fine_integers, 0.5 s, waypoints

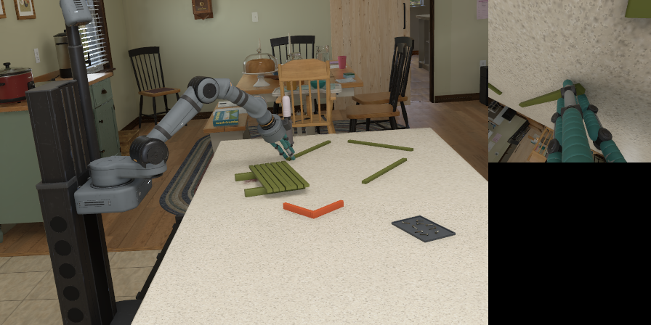R 672 386 22, 36 51 -78, -45 -64 -62, 25. Base. Camera 726 -1858 631, -10 96 -27, 99 8 -8
67171,38581,2163,-23733,7502,-2660,2475,0,0,0

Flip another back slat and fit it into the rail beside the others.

67178,38471,1921,-23745,7493,-2669,0,0,-1,0
